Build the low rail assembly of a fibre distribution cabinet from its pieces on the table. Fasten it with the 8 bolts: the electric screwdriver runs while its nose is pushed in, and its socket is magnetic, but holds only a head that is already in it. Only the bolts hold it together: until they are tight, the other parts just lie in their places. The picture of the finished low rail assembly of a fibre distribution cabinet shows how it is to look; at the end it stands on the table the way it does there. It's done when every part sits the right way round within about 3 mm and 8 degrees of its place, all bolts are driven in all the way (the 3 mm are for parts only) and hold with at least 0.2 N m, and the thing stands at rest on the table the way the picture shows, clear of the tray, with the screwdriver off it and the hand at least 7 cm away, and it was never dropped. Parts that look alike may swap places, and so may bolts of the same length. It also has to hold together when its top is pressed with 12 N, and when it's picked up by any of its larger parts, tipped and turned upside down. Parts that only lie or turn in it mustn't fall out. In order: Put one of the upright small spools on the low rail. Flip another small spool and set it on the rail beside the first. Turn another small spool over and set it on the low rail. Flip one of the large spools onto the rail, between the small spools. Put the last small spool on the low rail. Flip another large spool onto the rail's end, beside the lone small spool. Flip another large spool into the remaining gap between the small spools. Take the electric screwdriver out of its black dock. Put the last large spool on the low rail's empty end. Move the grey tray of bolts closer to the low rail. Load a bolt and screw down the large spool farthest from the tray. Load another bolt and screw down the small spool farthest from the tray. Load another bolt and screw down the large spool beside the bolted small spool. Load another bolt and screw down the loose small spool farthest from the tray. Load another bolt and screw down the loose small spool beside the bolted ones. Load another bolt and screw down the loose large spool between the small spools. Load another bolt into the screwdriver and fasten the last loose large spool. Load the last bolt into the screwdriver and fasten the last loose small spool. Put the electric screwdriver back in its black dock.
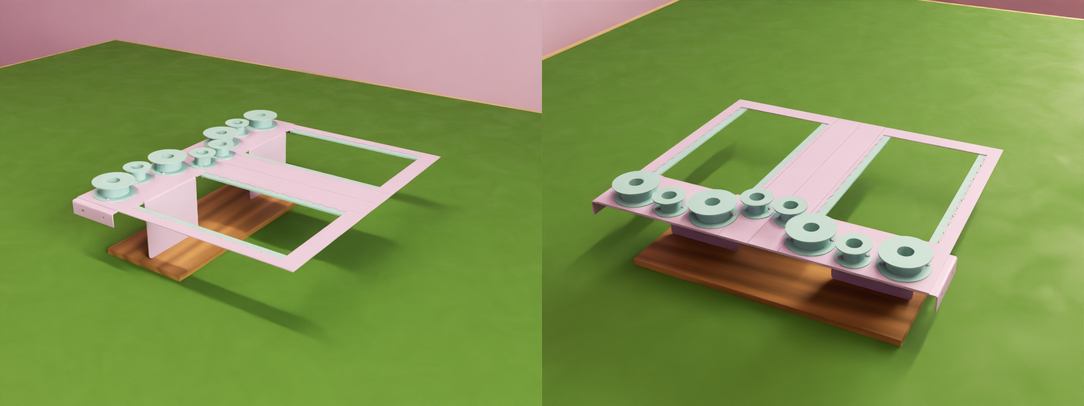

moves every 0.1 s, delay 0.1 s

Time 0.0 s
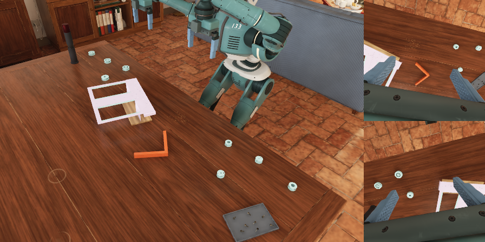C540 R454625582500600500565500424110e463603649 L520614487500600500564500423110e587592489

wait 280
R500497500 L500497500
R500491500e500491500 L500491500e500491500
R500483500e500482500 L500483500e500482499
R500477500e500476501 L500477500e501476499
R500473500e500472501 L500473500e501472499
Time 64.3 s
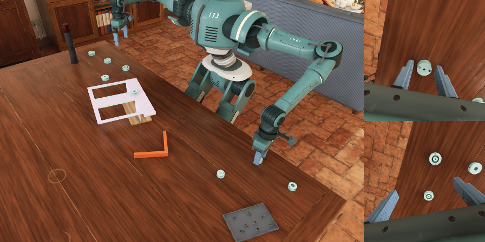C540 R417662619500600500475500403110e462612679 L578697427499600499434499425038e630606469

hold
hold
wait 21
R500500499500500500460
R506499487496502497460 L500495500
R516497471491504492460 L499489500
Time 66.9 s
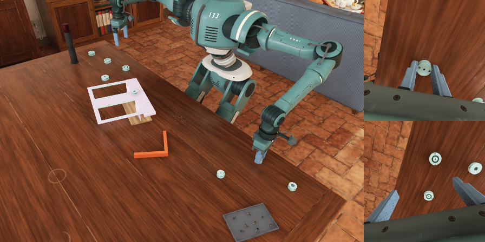C540 R418662619501600500474500403099e462612679 L578697427499600500434499425028e630605469

R524495459488506489460 L493482506503496502500
R529494453487507487460 L483478513507492505500
R532493451486507486467 L471477522513486509500
R532493450486507485500 L462478531518481512500
R531493451486507484500 L456477535522479512500
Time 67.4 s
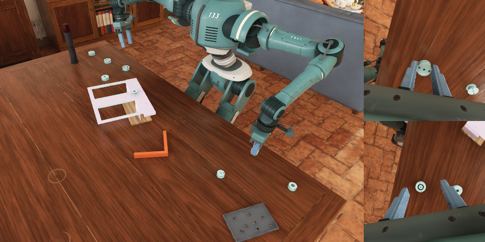C540 R430659598518596479463487408059e457611675 L571688432491599509443502418028e631604470

R532494452487507484500 L454476535524479511500
R531495452487506484500 L454476535525480510500
R531495451487506484500 L456475534526481509500
R530495451487506484500 L457475535528482508500
R529494451487506483500 L457476536529483506500
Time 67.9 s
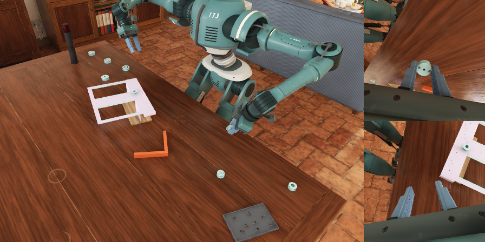C540 R446656572540580454448479418044e449610669 L548675451465584541474533409028e628607467

R529493451488505482500 L456476536530484505500
R530493451488505482500e479501474 L456475536530485504500
R530492452488505483500 L458474535531487503500
R530490453488504483500 L459474533532489502500
R529491455489504482500e481512466 L459474531532491501500
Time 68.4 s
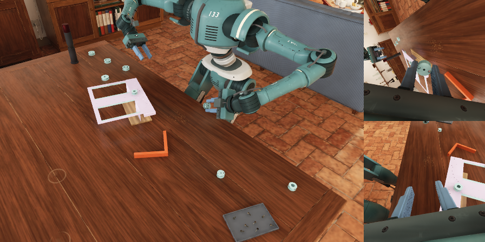C540 R461652546555553435434481428044e438611656 L526662470444551566493576435028e622611463

R529492455489503482500 L458473531532493501500e480518488
R529492454489503482500 L459473532531495500500
R529491453489503482500 L460474531529496500500
R528492454490502482500 L466483528522498500500
R527492455490501482500 L472489525513499500500
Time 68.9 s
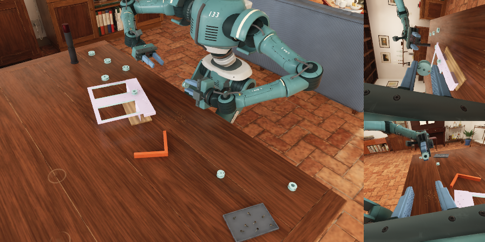C540 R477647522564519425425491434044e429622636 L504648487436510576499599486028e611621456

R525494462492501487500 L480496519e484508494
R522498472 L488499512
R517500481 L495500506
R511500488
R505501494
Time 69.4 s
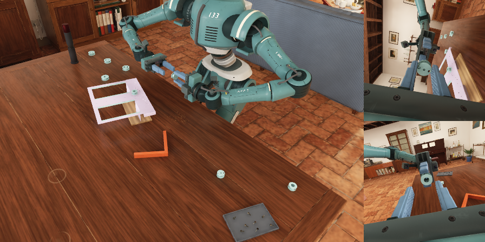C540 R489645504565500424424498435044e430638617 L495645496435501576499600498028e603626454

L500501500
R501500499
hold
hold
hold
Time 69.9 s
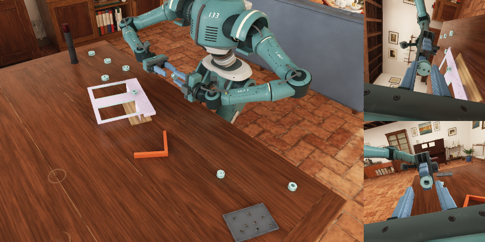C540 R490645502565500424424498435044e430639615 L495646496435501576499600498028e603626454

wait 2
R500500499
R502500496
R504500493
R506500490
R507499489
R507499490
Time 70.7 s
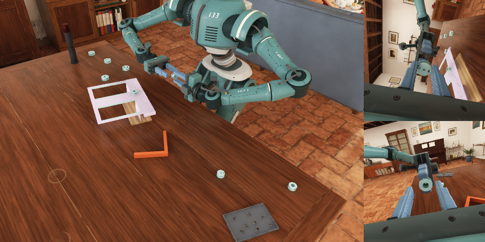C540 R492645499565500424424498435044e430639612 L495646496435501576499600498028e603626454

R505500493
R504500495
R503500497
hold
hold
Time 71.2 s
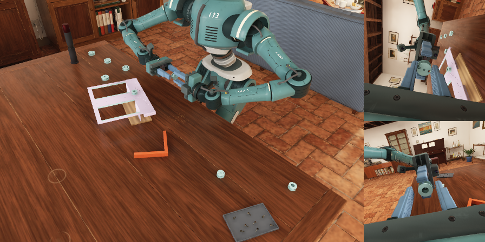C540 R495644496565500424424498435044e430640608 L495646496435501576499600498028e603626454

R500500500500500500480
hold
hold
hold
hold
hold
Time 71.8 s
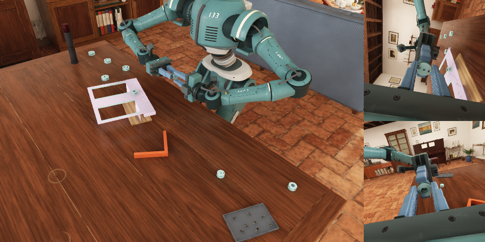C540 R494645496564500424424498436027e430640608 L495646497436501577499600498028e603626454

R500500500
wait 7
L500500500501500500515
hold
hold
L502499498
L506499494
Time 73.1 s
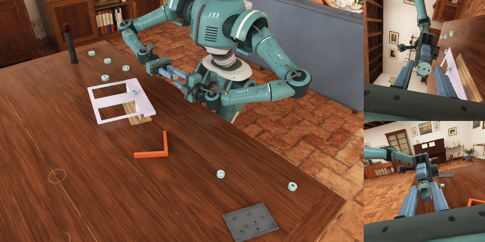C540 R495644496565500424424498435027e430640607 L495646496436500576499600499043e603626454

R498500502 L512499487
R495501505 L519500481
R491503508502500502500 L522502478492500503500
R486505510505500505500 L522505478479501507500
R481509509511499510500 L522507480469503510500
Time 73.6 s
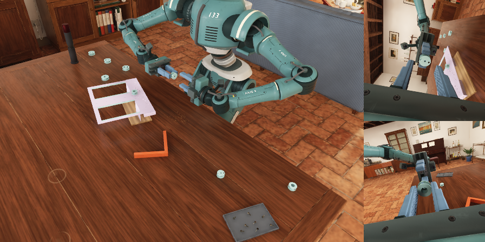C540 R492645498565501424424498435027e430639610 L502646489435503576497600494043e609622456

R477515507517499516500e485438497 L522509481463506511500
R475518504520500519500 L522510481461509511500
R474519504521500520500 L522510481462511511500
R474519504522499521500 L522509481463514510500
R474518505522499521500 L522510482463516509500
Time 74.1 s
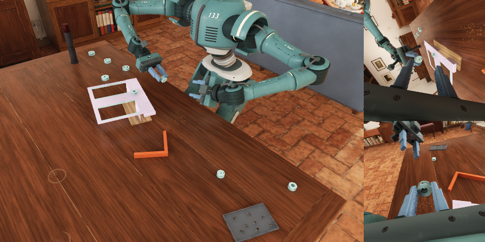C540 R481653502560539430425497434027e424608608 L514650478440538570474574438043e618615460

R473518506522499521500 L522510481464519508500
R472518507521499521500 L522509482465521507500
R472517507521499521500 L523508481467523505500
R472516507522499520500 L523508481468525504500
R473515507522499520500e525480466 L524508480469528502500
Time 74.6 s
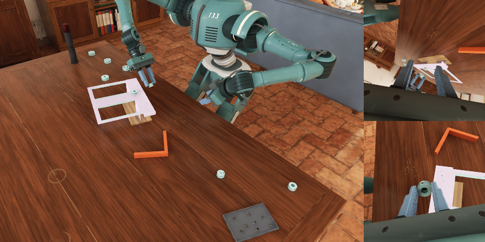C540 R467663505538581456428496431027e435577592 L525655468454571553440519423043e622611462

R473515507522498520500e517495469 L525508480470529500500
R474516507521498519500e513504471 L525507479472530499500
R476516507520498518500e511510471 L524506479474532497500
R483516505515499514500e505514479 L524507479476533494500
R491515502e497517489 L524506479478534492500
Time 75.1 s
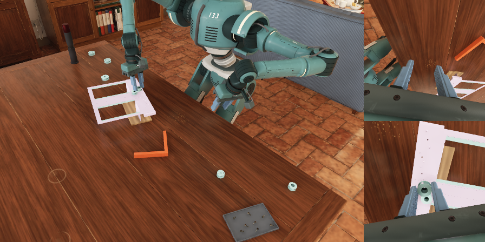C540 R452671509507600493431500428027e444574575 L538658457476593528407486466043e624610464

R497512501502500502500 L524505480480534491500
L523504482482532490500
L517503487488522492500
L508501494495510496500
hold
